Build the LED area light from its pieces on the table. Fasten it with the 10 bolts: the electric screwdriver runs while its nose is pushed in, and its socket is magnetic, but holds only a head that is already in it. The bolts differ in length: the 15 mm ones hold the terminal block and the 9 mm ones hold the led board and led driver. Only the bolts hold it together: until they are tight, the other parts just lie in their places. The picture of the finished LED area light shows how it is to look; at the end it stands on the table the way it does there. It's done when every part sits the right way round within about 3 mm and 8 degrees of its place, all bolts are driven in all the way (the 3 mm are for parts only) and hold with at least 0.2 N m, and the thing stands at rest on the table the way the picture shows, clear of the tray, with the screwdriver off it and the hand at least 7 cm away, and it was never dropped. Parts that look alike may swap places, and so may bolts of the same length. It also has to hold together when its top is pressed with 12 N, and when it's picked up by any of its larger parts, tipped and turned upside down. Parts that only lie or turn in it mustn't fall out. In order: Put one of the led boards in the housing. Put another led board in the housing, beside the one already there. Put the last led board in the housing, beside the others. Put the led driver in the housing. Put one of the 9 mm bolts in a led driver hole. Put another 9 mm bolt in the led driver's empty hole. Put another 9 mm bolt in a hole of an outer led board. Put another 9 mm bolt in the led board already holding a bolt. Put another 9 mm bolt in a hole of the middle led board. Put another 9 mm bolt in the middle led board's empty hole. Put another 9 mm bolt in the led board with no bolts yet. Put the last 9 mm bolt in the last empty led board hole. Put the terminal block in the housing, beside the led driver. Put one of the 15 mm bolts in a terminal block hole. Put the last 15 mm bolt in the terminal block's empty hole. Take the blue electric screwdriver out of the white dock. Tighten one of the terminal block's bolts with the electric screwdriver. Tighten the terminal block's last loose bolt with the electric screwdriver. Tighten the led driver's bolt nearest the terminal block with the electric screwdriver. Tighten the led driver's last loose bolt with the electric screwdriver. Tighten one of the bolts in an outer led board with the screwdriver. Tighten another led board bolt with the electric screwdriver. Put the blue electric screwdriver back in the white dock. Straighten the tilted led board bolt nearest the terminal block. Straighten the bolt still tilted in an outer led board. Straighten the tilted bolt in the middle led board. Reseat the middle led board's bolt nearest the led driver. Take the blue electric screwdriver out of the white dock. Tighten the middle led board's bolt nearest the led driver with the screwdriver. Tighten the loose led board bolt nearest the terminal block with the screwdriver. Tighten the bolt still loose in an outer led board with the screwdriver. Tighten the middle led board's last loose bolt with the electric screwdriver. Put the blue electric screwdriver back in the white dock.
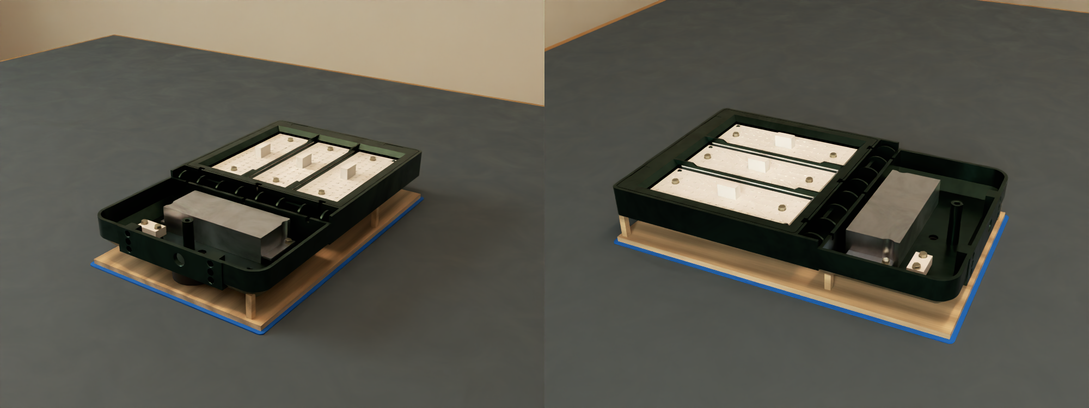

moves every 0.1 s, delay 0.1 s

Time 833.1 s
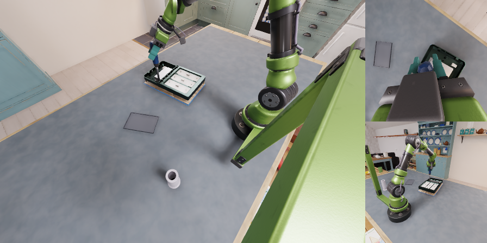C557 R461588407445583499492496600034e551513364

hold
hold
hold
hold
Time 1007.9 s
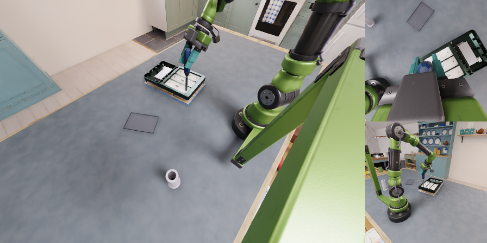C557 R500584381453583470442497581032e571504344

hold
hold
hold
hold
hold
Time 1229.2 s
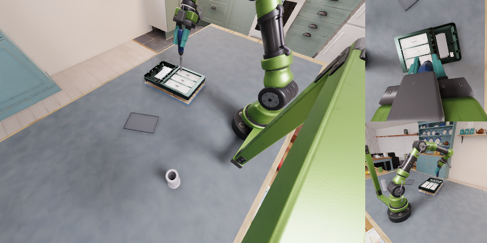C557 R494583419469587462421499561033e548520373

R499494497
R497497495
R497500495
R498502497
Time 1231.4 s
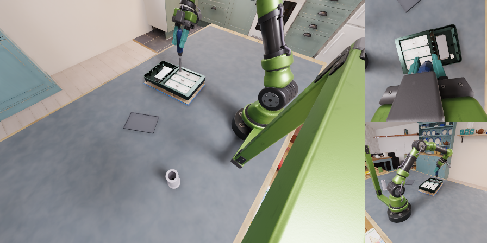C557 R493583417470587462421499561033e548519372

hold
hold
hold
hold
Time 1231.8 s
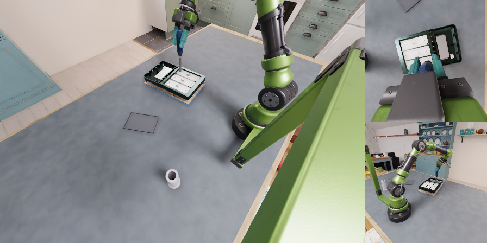C557 R493583417470587462421499561033e548519372

hold
hold
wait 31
R500500499
R500498499
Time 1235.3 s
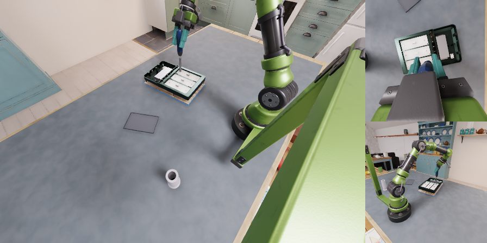C557 R493583417470587462421499561033e548519372

R500497499
R501496501
R501497502
R502499503
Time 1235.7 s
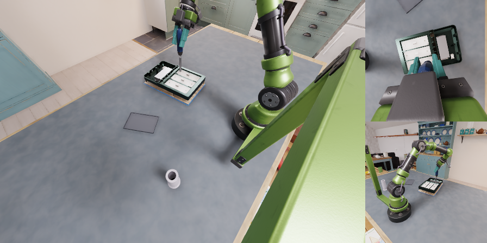C557 R493582417470587461421499561033e548519372

R502500503
hold
R501500501
hold
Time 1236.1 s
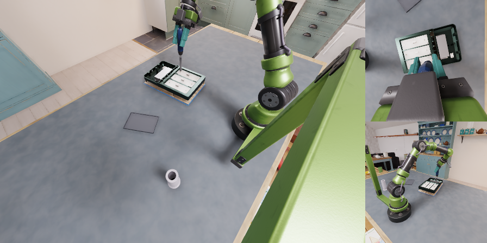C557 R493582418469587461421499561033e549520373

R500501501
hold
R499501500
hold
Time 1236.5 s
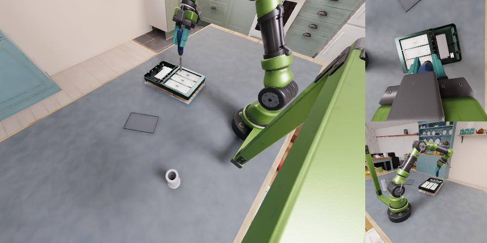C557 R493582418469587461421499561033e548520373

R500501499
R500502500
hold
hold
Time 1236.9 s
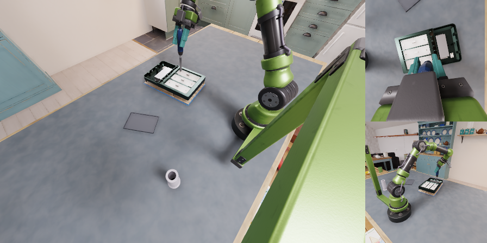C557 R493582418470587462421499561033e548520373

hold
hold
hold
hold
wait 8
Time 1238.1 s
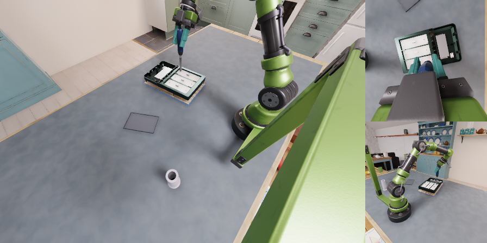C557 R493582418470587462421499561033e548520373

hold
hold
hold
hold
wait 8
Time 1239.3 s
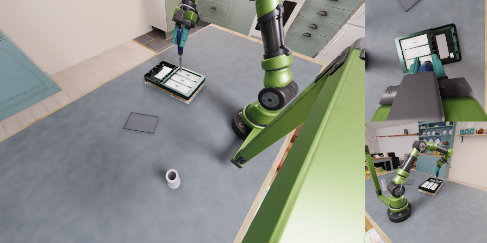C557 R493582418470587462421499561033e548520373

hold
hold
hold
hold
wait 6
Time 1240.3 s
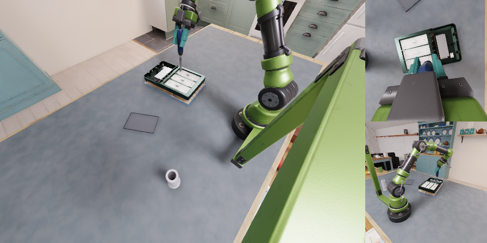C557 R493582418470587462421499561033e548520373

hold
hold
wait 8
R499502499
hold
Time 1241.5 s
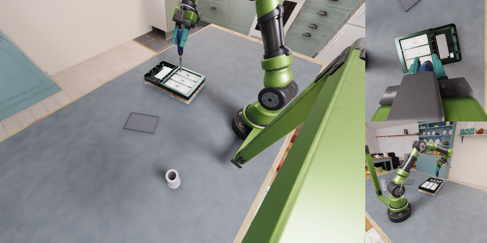C557 R493582418470587462421499561033e548520373

R500501499
hold
R500502499
hold
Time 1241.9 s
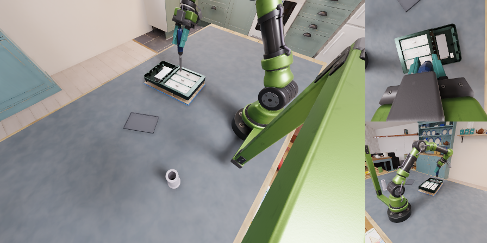C557 R493582418469587462421499561033e548520373

R499502499
R499502498
hold
hold
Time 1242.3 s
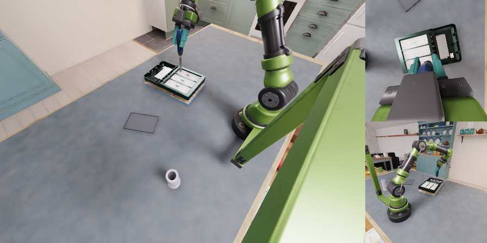C557 R493582418470587462421499561033e548519373

R500501499
R500501498
R500501498
R499500499
R499500499
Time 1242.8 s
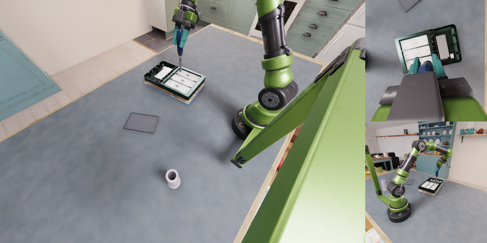C557 R493583417469587462421499561033e549519372

hold
R500500499
hold
R499500499
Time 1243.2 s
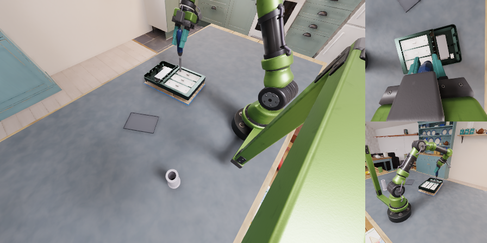C557 R493583417470587462421499561033e548519372

hold
hold
hold
hold
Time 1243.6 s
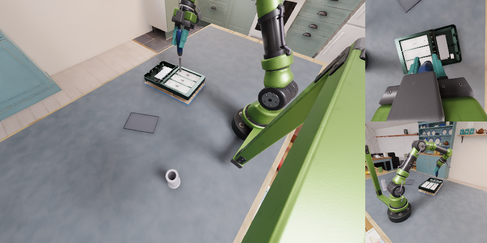C557 R492583417470587462421499561033e548519372

hold
hold
hold
hold
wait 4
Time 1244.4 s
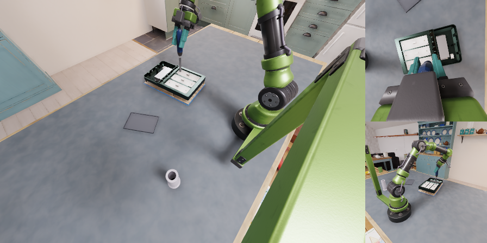C557 R492583417470587462421499561033e548519372

hold
hold
hold
hold
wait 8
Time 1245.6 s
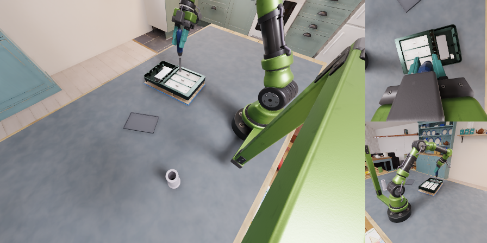C557 R492583417470587462421499561033e548519372

hold
hold
hold
hold
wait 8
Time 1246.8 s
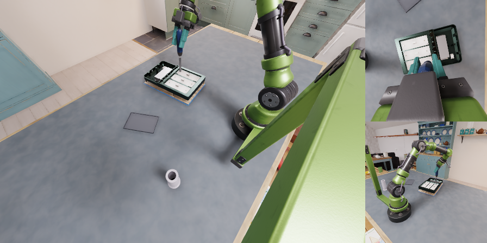C557 R492583417470587462421499561033e548519372

hold
hold
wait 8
R500498499
R500496499
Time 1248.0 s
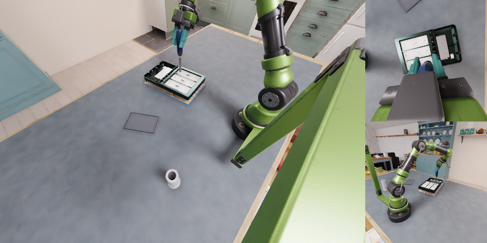C557 R492583417470587462421499561033e548519372

R502494501
R503494504
R503496507
R504499508
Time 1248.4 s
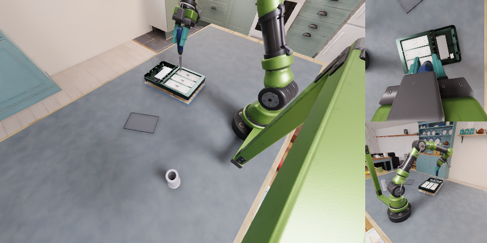C557 R493581418469587461421499561033e549519373

R504501507
R503501505
R501502502
R501503501
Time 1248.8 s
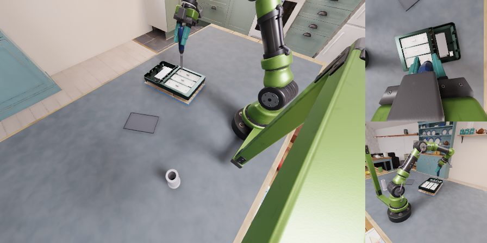C557 R495581420469587461421499561033e549520374

R501504501
R501503501
R500502500
R499501499
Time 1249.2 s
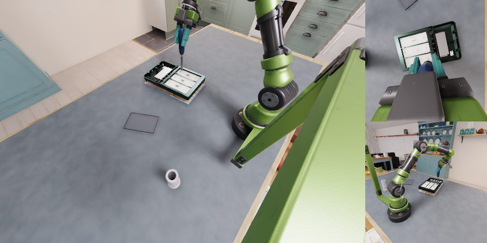C557 R495583420469587461421499561033e549521375

hold
R499499499
hold
hold
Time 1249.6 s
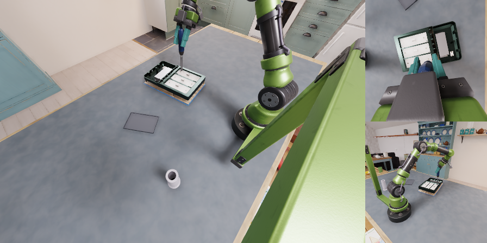C557 R494583420469587461421499561033e549521375

R500500499
hold
R499499499
hold
hold
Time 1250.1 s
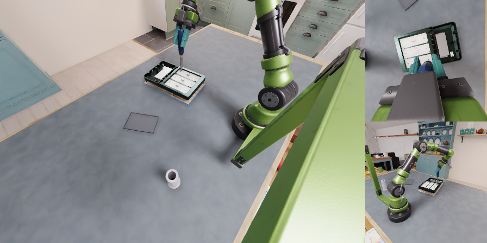C557 R494583419469587461421499561033e549521374

R500499499
hold
R499500499
hold
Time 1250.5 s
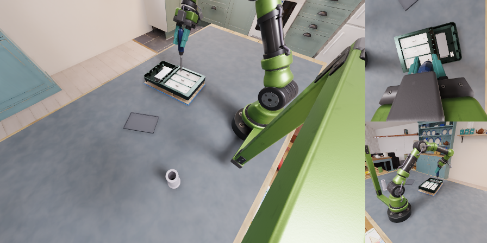C557 R494583419470587462421499561033e549520374

hold
R500499499
R500499499499500501500
hold
